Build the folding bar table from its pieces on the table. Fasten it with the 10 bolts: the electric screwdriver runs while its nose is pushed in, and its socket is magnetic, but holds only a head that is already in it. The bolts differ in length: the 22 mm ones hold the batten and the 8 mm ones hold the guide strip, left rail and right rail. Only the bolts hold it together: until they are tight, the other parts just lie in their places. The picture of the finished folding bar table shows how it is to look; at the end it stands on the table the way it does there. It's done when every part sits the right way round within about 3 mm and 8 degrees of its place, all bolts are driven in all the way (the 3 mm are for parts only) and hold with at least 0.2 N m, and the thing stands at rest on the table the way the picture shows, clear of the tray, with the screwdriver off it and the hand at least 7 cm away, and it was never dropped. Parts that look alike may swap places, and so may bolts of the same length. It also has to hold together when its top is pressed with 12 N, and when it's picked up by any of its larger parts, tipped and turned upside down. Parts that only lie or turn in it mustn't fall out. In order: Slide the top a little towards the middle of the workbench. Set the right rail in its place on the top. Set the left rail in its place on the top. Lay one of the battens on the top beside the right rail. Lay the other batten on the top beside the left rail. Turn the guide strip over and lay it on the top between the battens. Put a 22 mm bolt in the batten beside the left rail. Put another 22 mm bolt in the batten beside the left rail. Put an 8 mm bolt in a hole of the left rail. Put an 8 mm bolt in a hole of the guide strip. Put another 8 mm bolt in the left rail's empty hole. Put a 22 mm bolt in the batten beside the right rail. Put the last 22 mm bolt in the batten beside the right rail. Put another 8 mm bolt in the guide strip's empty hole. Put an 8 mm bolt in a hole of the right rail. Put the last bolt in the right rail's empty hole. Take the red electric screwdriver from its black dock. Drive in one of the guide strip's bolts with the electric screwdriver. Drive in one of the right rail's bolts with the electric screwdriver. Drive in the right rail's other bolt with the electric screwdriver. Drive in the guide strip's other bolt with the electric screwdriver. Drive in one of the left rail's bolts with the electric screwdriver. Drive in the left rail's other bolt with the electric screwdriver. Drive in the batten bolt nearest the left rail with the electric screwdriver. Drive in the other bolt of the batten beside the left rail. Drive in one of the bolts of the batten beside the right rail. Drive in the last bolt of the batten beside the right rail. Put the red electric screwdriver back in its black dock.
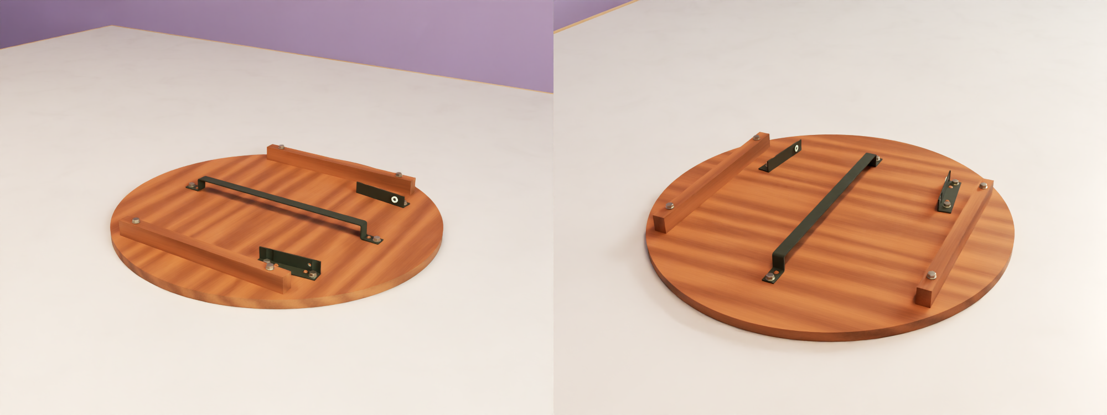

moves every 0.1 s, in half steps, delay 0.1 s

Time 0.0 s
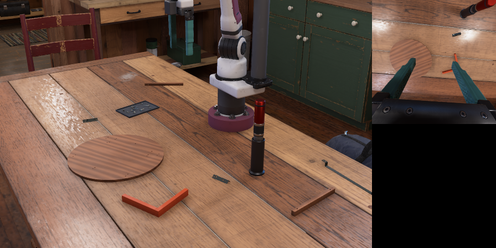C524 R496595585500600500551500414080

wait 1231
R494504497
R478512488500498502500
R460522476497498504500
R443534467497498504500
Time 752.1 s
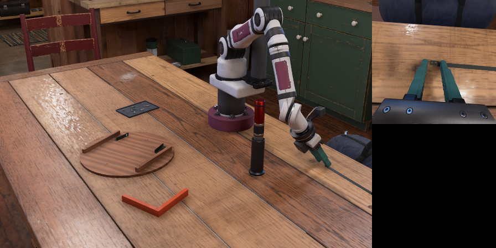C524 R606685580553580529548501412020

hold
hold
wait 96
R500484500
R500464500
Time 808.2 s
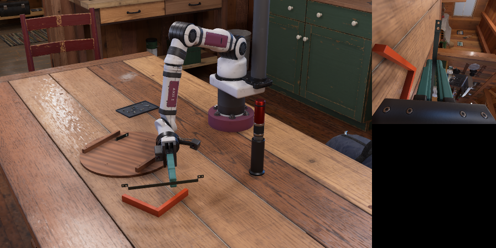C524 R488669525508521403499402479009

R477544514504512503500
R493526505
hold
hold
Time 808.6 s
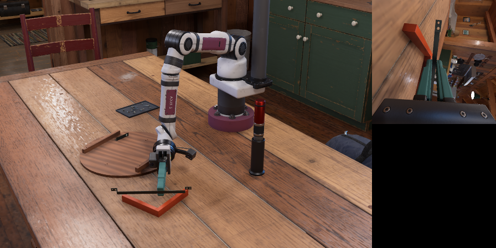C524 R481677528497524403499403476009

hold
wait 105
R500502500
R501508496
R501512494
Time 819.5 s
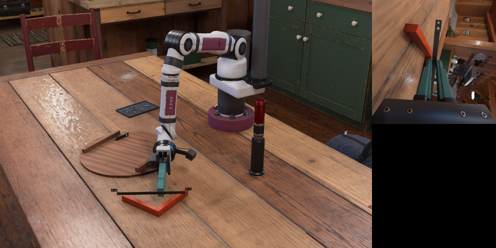C524 R481678528497524403499403476009

R501512496
R498510498500502502500
R498510500
hold
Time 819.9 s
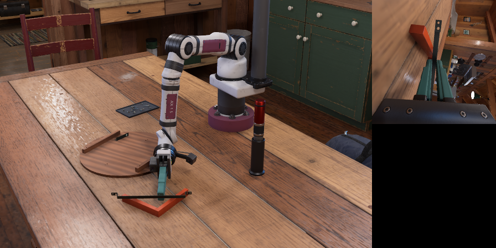C524 R481680527496524403500403476009

R500504502
hold
hold
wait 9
R500504500502500500514
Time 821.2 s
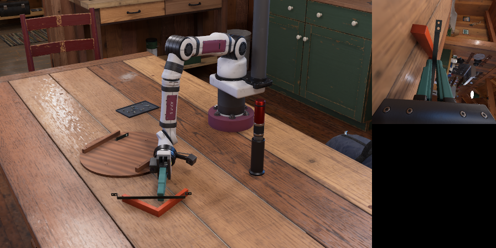C524 R481681527496523403500403477009

R500504500502500500512
hold
hold
hold
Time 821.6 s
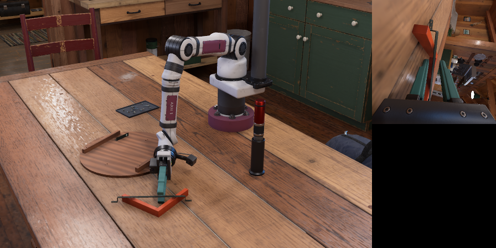C524 R481681527496524403500403476021

R500500500512500500500
R500502500526502501500
R500502502536504503500
R500502502542504504507
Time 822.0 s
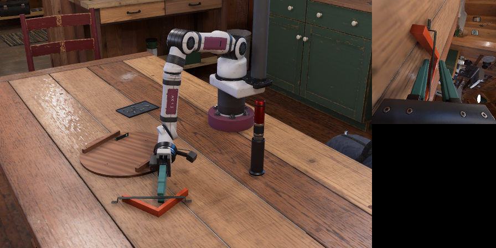C524 R481681527495536407500407464021

R502502502546504504500
R501502504546504502500
R501504504542504502500
R502504502536502503500
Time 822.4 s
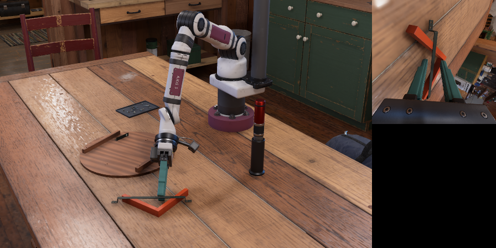C524 R481682528492564424500424435028

R502502502528502503500
R500500502522502504500
R500500502516502501500
R500500502512502500500
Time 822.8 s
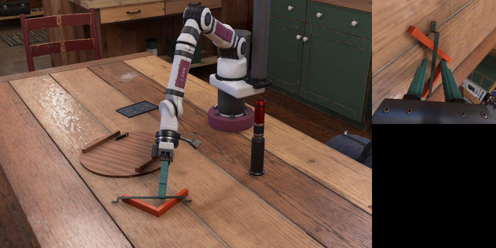C524 R481682528490578438501438422028

R500500500510502502500
R500502500508500501500
R502500500506500499500
R502500500506502499500
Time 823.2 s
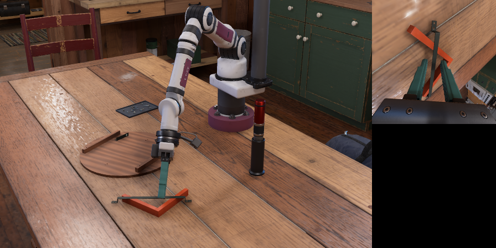C524 R481682528489582444501444417028

R500500500508502501500
R500500500508500501500
R500500500506500499500
R500502500506500499500
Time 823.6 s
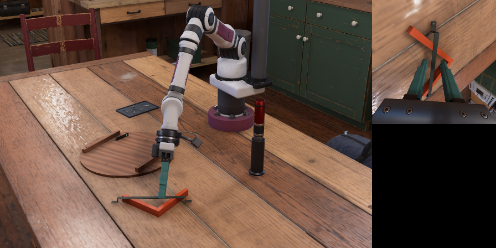C524 R482682528488585448501448415028

R500500500508502501500
R502500500508502501500
R502500500510500500500
R500500500512500500500
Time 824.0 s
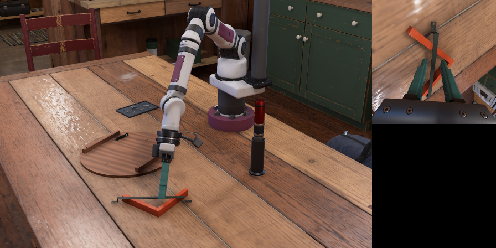C524 R482682528488587453500453412028

R500502502516502501500
R500502502522502502500
R500502502530504503500
R499500504534504504500
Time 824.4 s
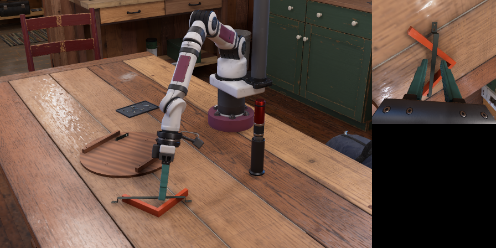C524 R482683528487593467500466406028

R497500504534504504500
R498500502532502504500
R500500502528502503500
R502500502524502502500
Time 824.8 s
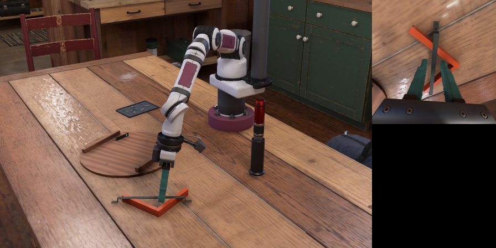C524 R481683529483598491498490400028

R502500500516502503500
hold
R500502500500500500500
hold
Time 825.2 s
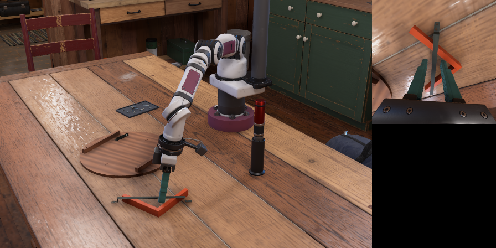C524 R482683529482598500497500400028

hold
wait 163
R500498500
R498496500500496498500
R498496502500494498500
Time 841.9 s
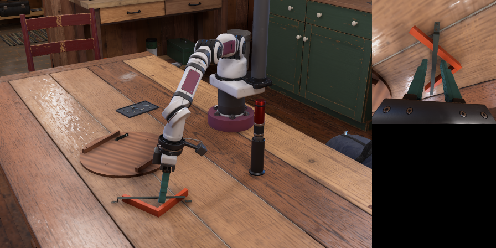C524 R482683529482598500497500400028

R498498502
hold
hold
R500500500500500500472
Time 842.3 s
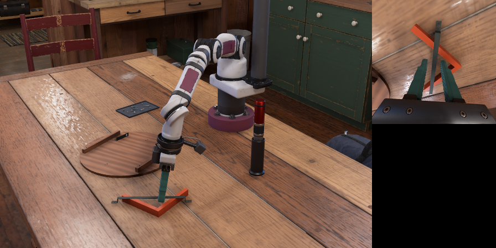C524 R481682529483599500500500400028

hold
hold
hold
hold
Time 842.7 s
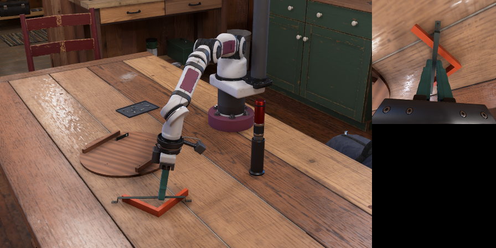C524 R481682529483599500500500400009

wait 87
R500486500
R498464502500502500500
R483454515500516498500
R462454530498536498500
R447468547496554497500
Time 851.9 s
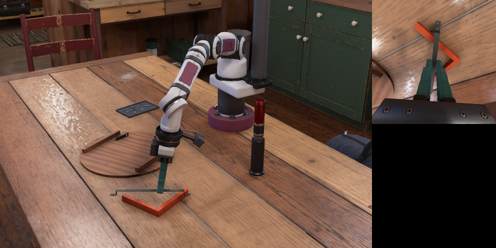C524 R480676530484599500495499400009

R436482562496566497500
R434490571496570497500
R437494576496572497500
R443496577498574498500
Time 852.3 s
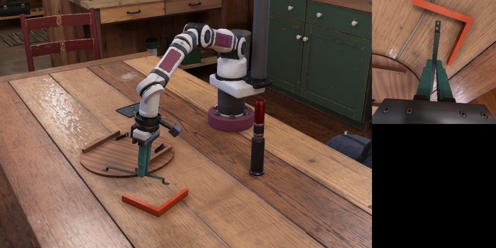C524 R466671543487599504450497414009

R445498579501576496500
R450500582501576496500
R456502584500576498500
R464504587502576498500
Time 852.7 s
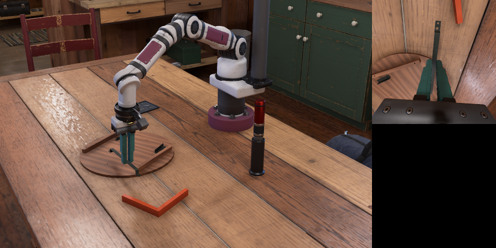C524 R454670560494600508411498455009

R471506592505576497500
R477508595507578497500
R481508594509578497500
R486514587509570497500
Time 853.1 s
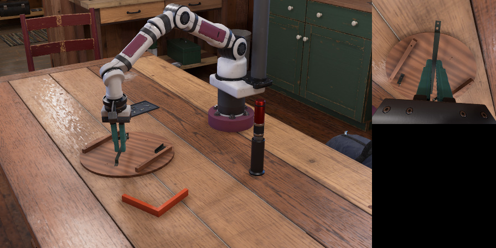C524 R447671580501599511401500512009

R492524576509562497500
R497532552507542497500
R500536524504518499500
R501526508502506500500
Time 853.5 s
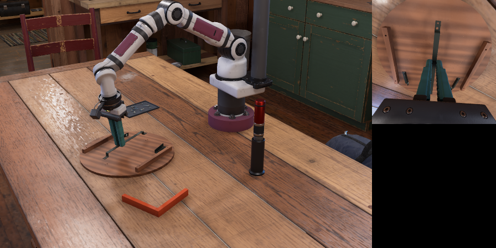C524 R444676596510599514416501555009

R500512502
hold
hold
hold
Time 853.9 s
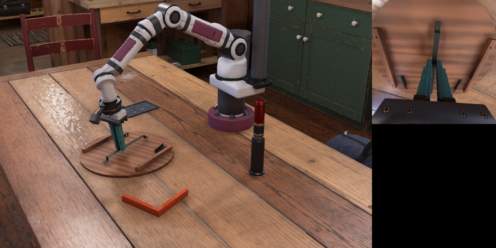C524 R444679597510599514418500557009

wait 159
R502504500
R502510498
R502510498
R500508500
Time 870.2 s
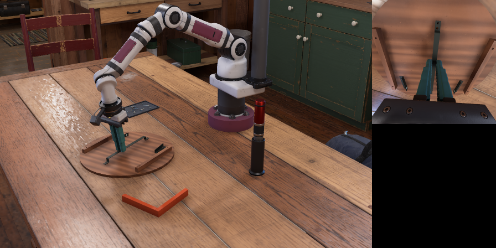C524 R445681597510598514418500557009

R500506500
R500506500
hold
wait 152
R500504500500500500514
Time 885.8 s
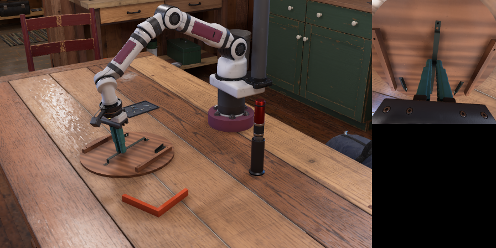C524 R445682597510599514418500557009

R500504500500500500513
hold
hold
hold
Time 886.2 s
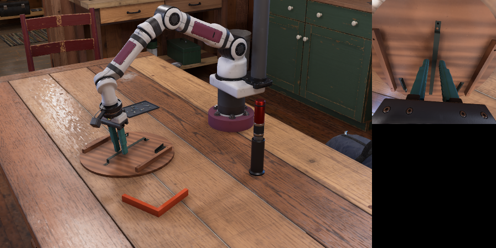C524 R445682597510599514418500557022

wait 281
R500494502
R499474508
R494462523502500500497
R482468552508500499507
R477478579512498500500
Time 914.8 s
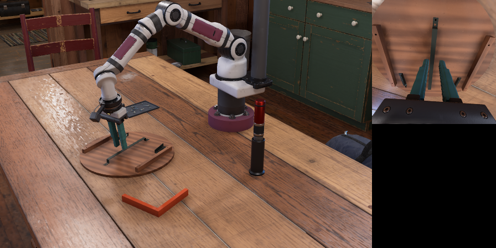C524 R444677599509599514418499557022

R477488595514498501500
R480496600516498499500
R481498602517498497500
R485498603517498497500
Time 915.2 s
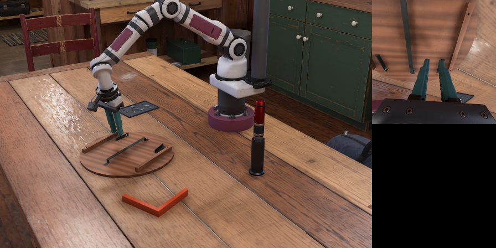C524 R439674619509597523417495555019

R494500603517498495500
R500500602517498495500
R506500603518498493500
R510502601516498491500
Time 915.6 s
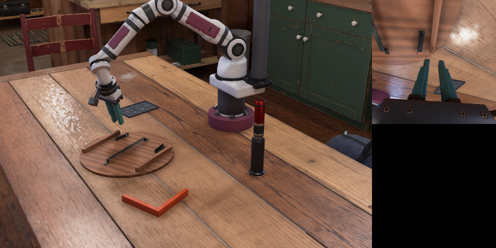C524 R437674641512593534416491554019

R514502600516498491500
R520502601516496491500
R527502598514496488500
R533500596515496486500
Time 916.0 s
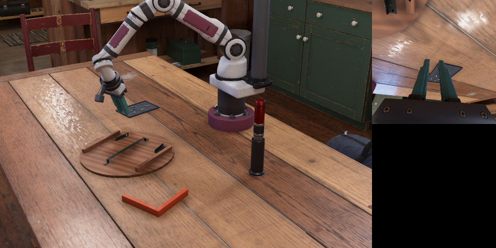C524 R441675663517588543414492551019

R537500598515496484500
R538504594513496484500
R538514580511496486500
R530524558508498487500
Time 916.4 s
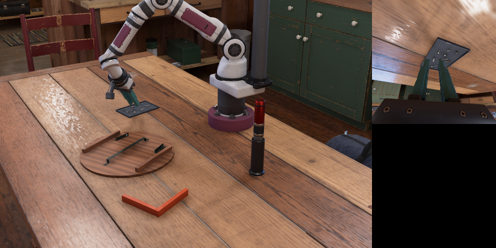C524 R448675684525582551412497548019

R516534533
R508532514503498496500
R502518502
hold
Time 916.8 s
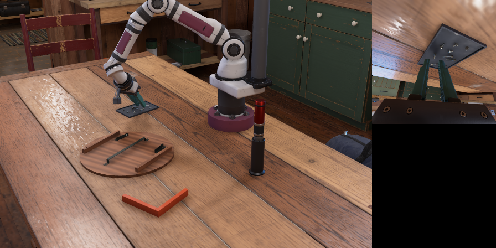C524 R453682693530578555412501547019

R500500500
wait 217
R500500500500500500494
R500504502500504500500
R498512502500506500500
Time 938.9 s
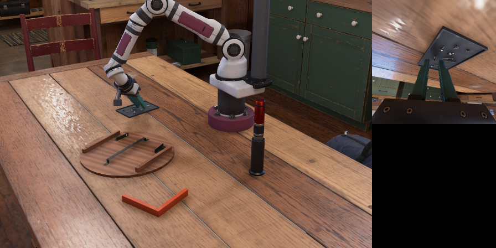C524 R453682693530578555412501547019

R498516502500506500500
R500514502
R500510500
hold
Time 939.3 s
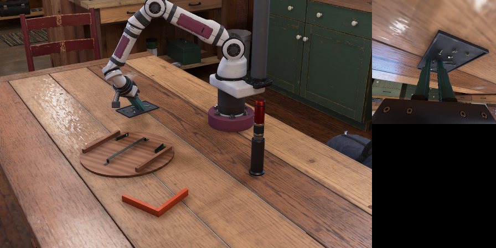C524 R452685693532578554414501550013

R500502500500498500487
hold
R502502498498500500500
hold
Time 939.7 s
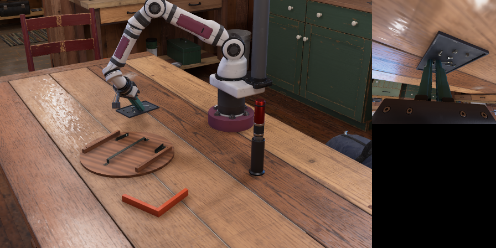C524 R452685693531578554413500550006

R500502500
hold
hold
hold
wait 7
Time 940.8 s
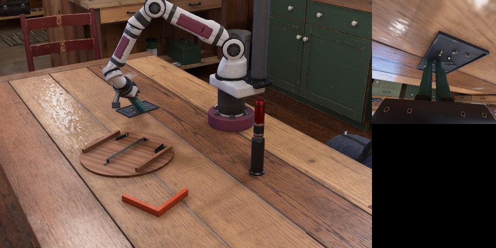C524 R452685693532578554413501550006

hold
hold
hold
hold
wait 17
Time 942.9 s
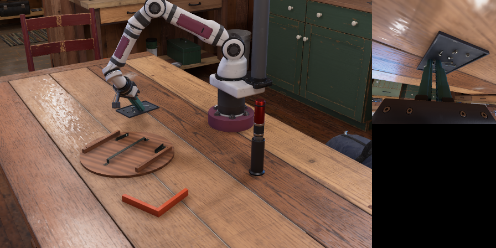C524 R452685693532578554413501550006

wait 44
R500494500
R502472498
R513456484492500497500
R531454461481500491500
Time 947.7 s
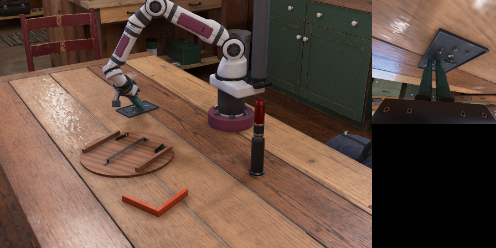C524 R453683693531578554413501550006

R548466438468500484500
R555480419458500482500
R552490406452498485500
R541494400447498488500
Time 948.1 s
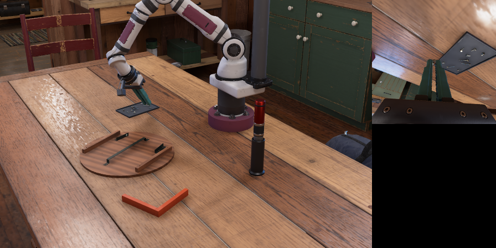C524 R462675680538585537413518546006

R525496395445498492500
R509498392445498498500
R491498391444496504500
R475498394445496510500
